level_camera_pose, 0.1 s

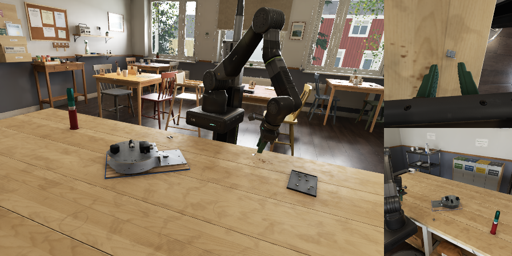R 327 417 947, -11 94 33, 14 -31 94, 30. Base. Camera 1227, 2 34 94, 100 -5 0
R582604487489594533514469594030 B500500500

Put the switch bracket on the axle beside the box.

R581604487496595530486469594030
